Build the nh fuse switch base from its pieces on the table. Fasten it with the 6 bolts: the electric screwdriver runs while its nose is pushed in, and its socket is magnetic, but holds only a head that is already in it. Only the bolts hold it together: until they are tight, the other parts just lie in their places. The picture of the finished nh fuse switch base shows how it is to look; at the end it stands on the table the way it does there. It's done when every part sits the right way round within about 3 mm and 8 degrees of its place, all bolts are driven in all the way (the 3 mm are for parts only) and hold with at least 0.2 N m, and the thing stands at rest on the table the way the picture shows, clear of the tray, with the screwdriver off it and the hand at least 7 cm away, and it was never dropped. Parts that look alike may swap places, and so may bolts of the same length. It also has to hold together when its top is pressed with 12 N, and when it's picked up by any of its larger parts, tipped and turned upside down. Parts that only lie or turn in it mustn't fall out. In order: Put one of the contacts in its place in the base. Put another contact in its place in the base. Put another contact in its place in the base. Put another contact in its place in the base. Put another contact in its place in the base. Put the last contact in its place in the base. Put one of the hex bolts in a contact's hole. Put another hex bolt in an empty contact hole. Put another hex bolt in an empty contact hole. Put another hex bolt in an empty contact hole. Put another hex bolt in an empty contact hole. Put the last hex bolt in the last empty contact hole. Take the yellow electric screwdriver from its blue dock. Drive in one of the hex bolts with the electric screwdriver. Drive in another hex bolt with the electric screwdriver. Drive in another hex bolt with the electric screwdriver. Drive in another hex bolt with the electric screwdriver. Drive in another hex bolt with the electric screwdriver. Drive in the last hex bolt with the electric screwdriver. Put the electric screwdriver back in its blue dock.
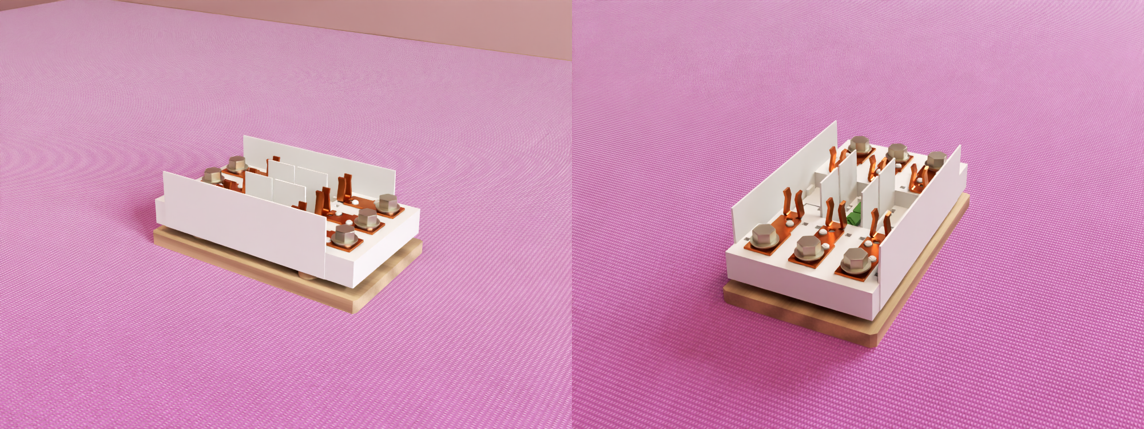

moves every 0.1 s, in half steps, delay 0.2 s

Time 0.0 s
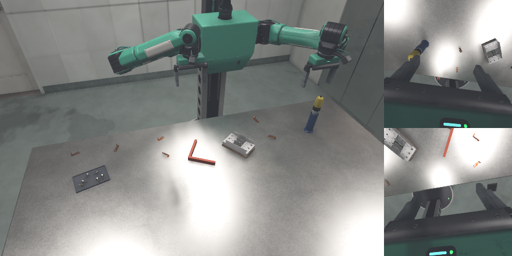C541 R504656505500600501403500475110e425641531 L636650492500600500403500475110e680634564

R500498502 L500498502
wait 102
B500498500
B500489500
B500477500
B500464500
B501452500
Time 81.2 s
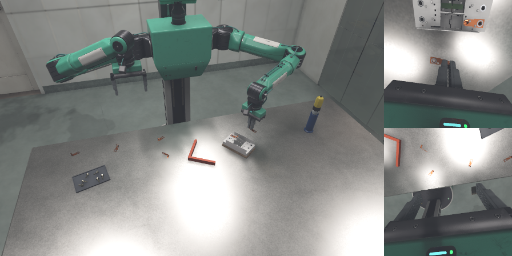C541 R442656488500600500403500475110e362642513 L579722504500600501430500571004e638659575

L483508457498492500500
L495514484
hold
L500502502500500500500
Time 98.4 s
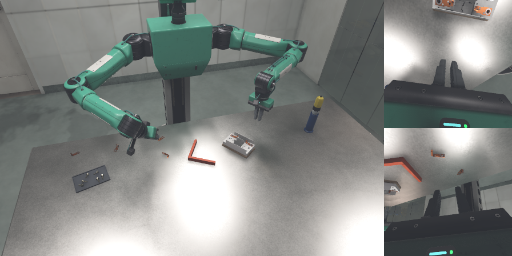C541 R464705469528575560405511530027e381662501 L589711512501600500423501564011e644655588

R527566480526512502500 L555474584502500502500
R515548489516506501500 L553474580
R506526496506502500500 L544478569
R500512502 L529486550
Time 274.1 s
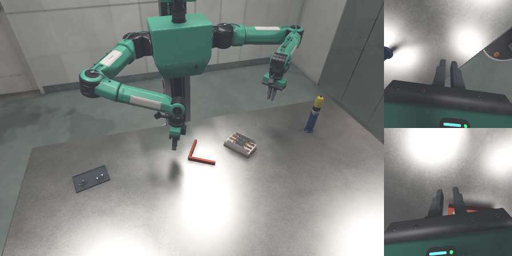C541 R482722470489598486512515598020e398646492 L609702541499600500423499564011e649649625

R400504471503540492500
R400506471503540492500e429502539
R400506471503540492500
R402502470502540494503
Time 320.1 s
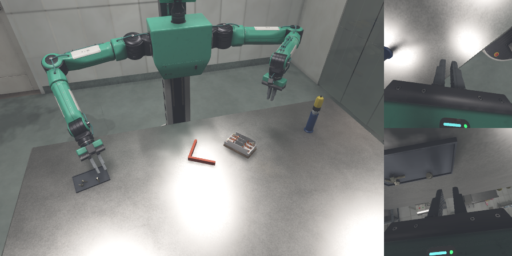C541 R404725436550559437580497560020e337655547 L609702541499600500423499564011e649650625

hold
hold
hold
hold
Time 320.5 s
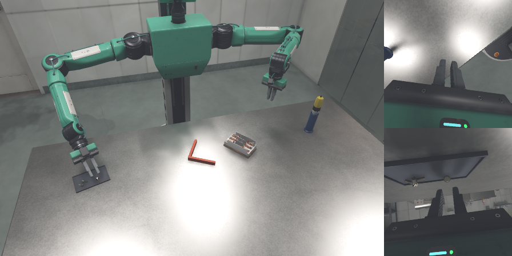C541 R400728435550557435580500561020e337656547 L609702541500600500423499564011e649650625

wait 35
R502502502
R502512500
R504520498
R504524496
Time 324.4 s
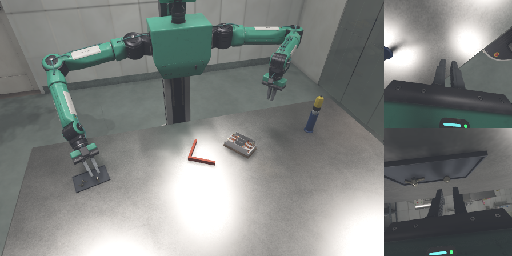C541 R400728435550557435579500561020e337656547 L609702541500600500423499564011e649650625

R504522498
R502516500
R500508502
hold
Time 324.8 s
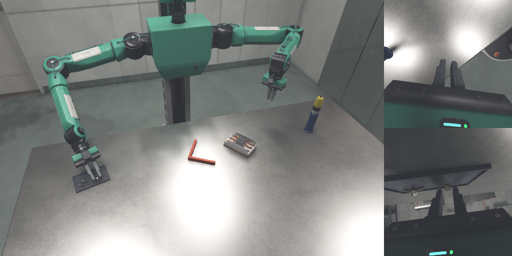C541 R401733434550557435579500561020e339658545 L609702541500600500423499564011e649650625

hold
R500498500500500500495
hold
hold
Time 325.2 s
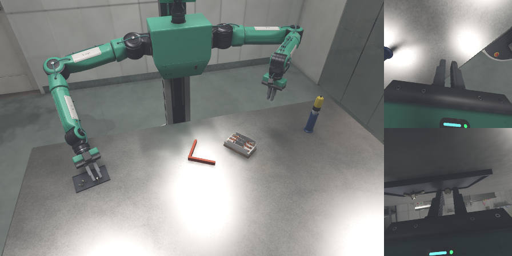C541 R401734434550557435580500561018e339659544 L609702541500600500423499564011e649650625

R500498504500500500495
hold
R500498502500500500496
R500498500500500500504
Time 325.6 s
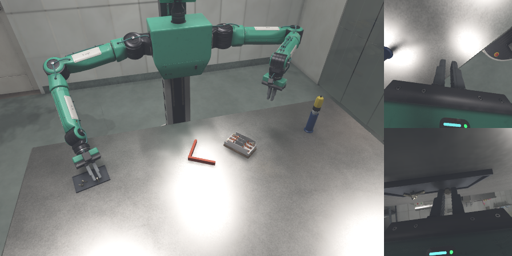C541 R401734434550557435580500561014e339659544 L609702541500600500423499564011e649650625

hold
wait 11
R500496502
R500492502
R502486502
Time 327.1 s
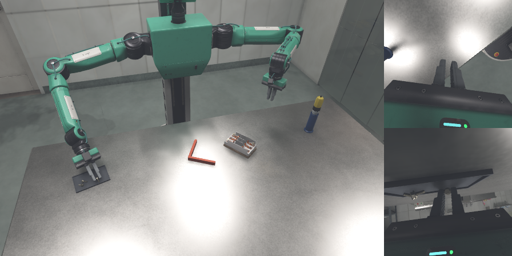C541 R401734434550557435580500561014e339659544 L609702541500600500423499564011e649650625

R502476502
R508468505502500498500
R529466512508502497500
R555470522516506495500e503490492
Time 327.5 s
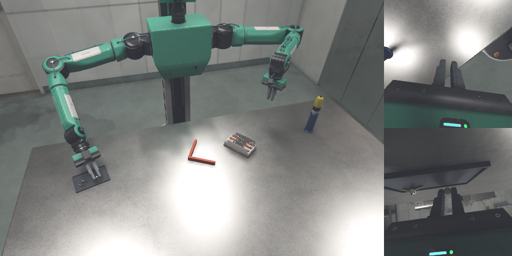C541 R401731434550558435580500561014e338658545 L609702541500600500423499564011e649650625

R576476531522510493500
R590484538528512494500
R598488540530514494500
R596494540532516494500
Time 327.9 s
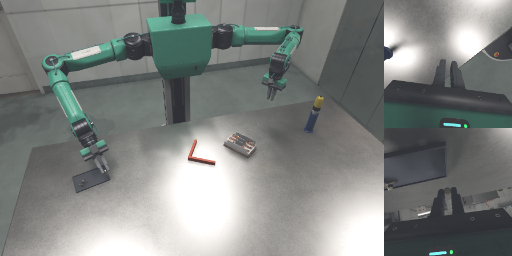C541 R416725440549565442583487555014e339655543 L609702541500600500423499564011e649650625

R596494540530516494500
R597492542530516494500
R597492542530516494500
R601492543530516496500e546508439
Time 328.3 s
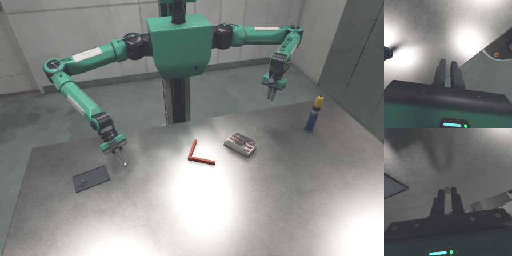C541 R436724448545575452587473540014e344657534 L609702541500600500423499564011e649650625

R600492541530516496500 Le500498498
R599494543530516498500e558508434
R597496542530518498500
R598492540528518498500
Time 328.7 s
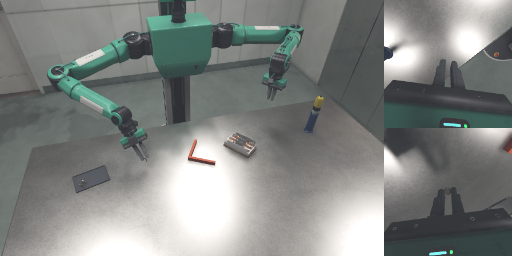C541 R458724457542583465590464522014e355660521 L609702541499600500423499564011e649649625

R598494540528518500500e575508433
R600492541530518500500
R600490541530520502500
R597490542528520502500
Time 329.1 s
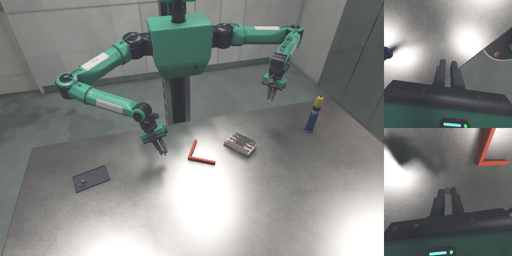C541 R476723464539589475592461505014e366661511 L609702541500600500423499564011e649649625

R597492542528520504500
R599492543528520504500e601504452
R598494540528520504500
R595494542526520504500
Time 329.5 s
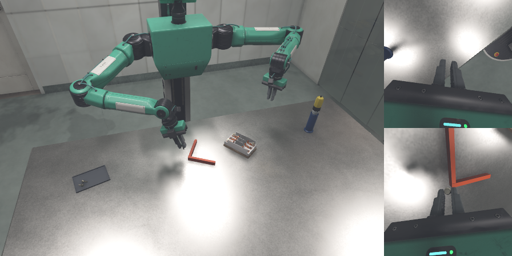C541 R499721474534594491592465480014e390663497 L609702541500600500423499564011e649650625

R595494542526520506500
R598492540526520506500
R596492540526520508500e609502483
R594492540526520508500
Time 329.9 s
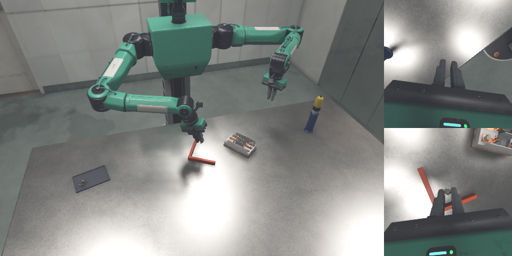C541 R518720481530595503589473463014e406664492 L609702541499600500423499564011e649650625

R596492540526520508500
R596494538525520510500
R590500536523520510500
R582506535521518509500
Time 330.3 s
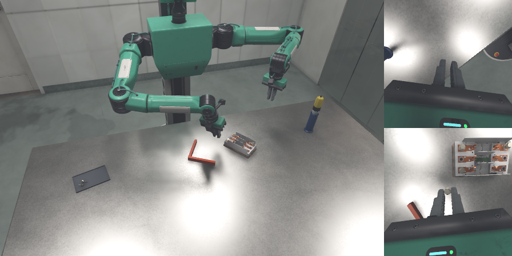C541 R538719489525595517584487447014e429665489 L609702541499600500423499564011e649650625

R552516525514512507500
R525520514506506502500
R504516502
hold
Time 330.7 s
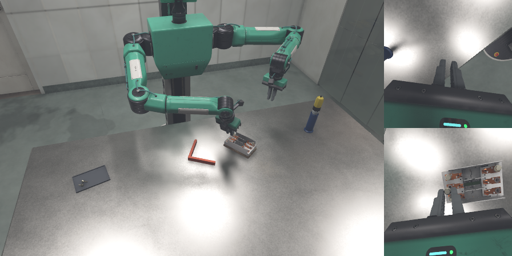C541 R553721495521594527578501437014e448667492 L609702541499600500423499564011e649650625

hold
hold
hold
R498498502
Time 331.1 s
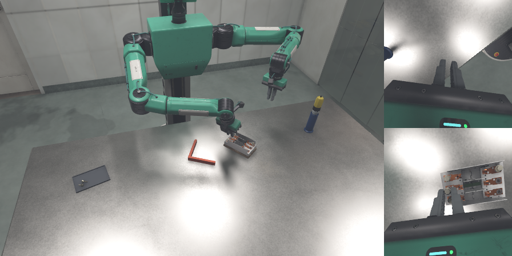C541 R553723495522594527577500437014e449669492 L609702541499600500423499564011e649650625

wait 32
R498500502
R500504502500500502500
R500506502
R500506502
R498506500
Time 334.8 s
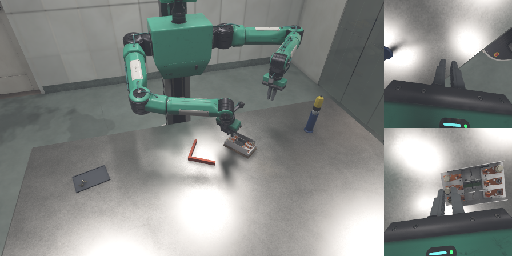C541 R554724495521594527577501437014e450669492 L609702541499600500423499564011e649650625

R498506500
R498504500
R498504502
R498504502
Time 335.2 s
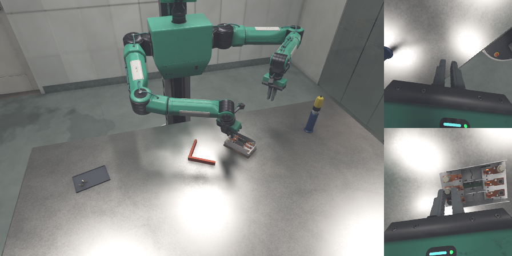C541 R554725495521594527577501437014e450670493 L609702541499600500423499564011e649650625

R498504502
R498504502
R498506502
R498508502
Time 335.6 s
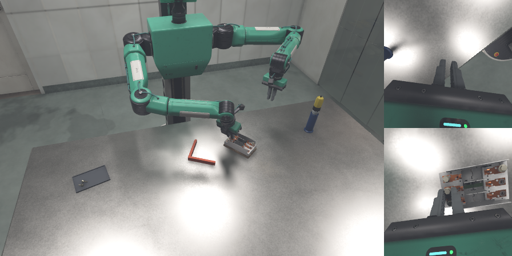C541 R554727495521594527577501437014e450670493 L609702541499600500423499564011e649650625

R498506502
R498504500
hold
hold
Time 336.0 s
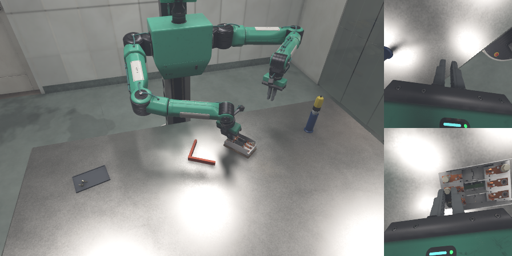C541 R554729495521594527577501437014e450671493 L609702541499600500423499564011e649650625

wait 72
R498498502500500500515
R498498502500500500506
hold
R498494502
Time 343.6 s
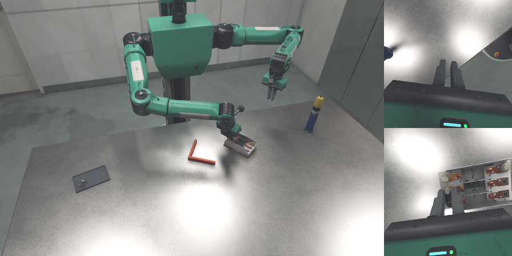C541 R554729495521594527577501437022e450671493 L609702541499600500423499564011e649650625

R498490500
R496480500
R496472500
R486466495500496498500
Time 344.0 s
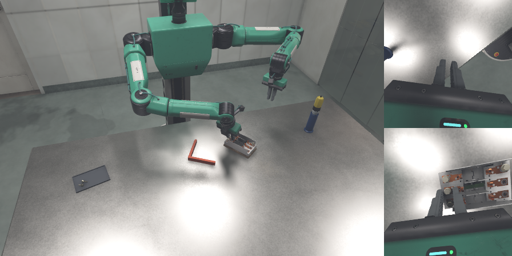C541 R554728495521594527577501437020e450671493 L609702541499600500423499564011e649650625

R473464488498492498500
R445472478494482496500
R418484471488470495500
R398494465486464493500
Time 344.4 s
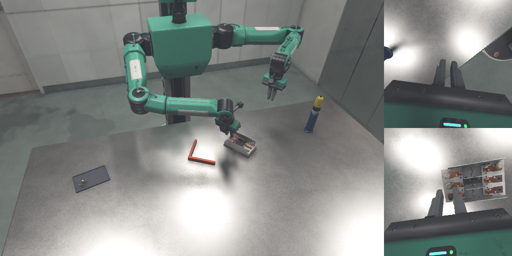C541 R550721493521594527580500440020e444667491 L609702541499600500423499564011e649650625

R394500463488462493503
R396504463488462495500
R396504461488462495495
R396504461488460495500
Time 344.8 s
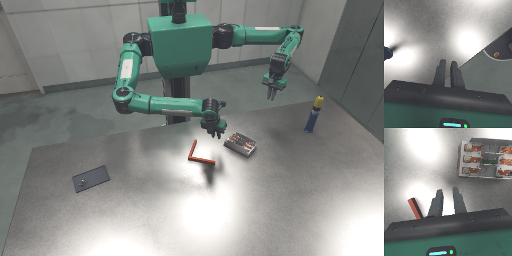C541 R529720485519595524592491463023e425666490 L609702541499600500423499564011e649650625

R392504461488460495500
R394504463488462495500
R396502463488462497500
R396502463488460497500
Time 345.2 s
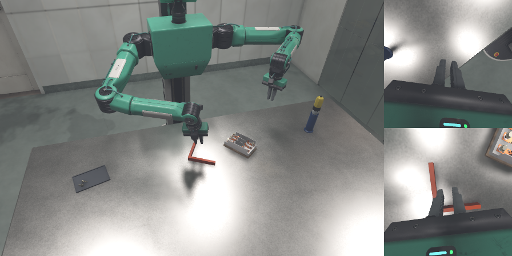C541 R511721478516596521598486488018e412665491 L609702541499600500423499564011e649650625

R396504465490460497503
R396504465490462497500
R396504463490460497500
R396502463490460497500e438486526
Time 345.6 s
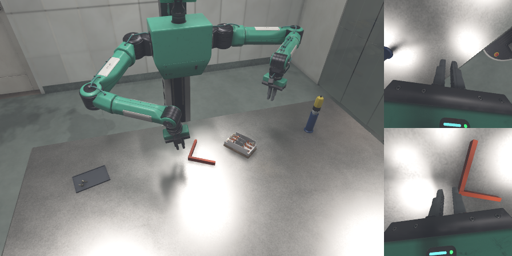C541 R489722470513598517597484517018e395664495 L609702541499600500423499564011e649650625

R394504461490460499503
R396502463490462499503
R394504463490460499495
R396502463490460499500
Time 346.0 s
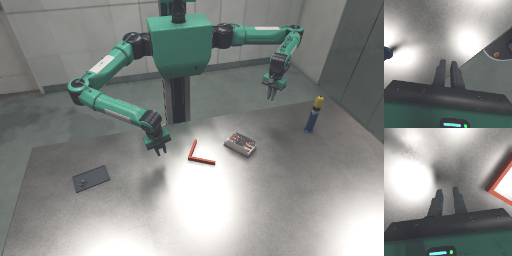C541 R468723462511598513588484545021e381661501 L609702541499600500423499564011e649649625

R396502463492460499500
R398504465492460499500
R396504465492460501500
R396504465492460501500
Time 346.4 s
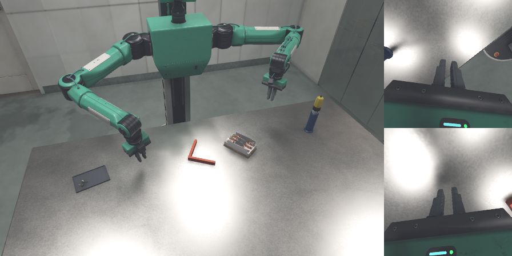C541 R446724454508599510571487569016e370660508 L609702541499600500423499564011e649649625

R398504463492460501503e471490522
R398506463492460501500 Le500502496
R396504463492460503495
R396504465494458504500
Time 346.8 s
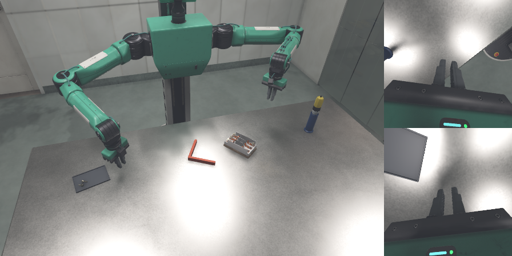C541 R422726445505600506545492589019e360658515 L609702541500600500423499564011e649650625

R396506465494458504500
R400504463494460504500
R408506468494464504500
R431510476496474502500
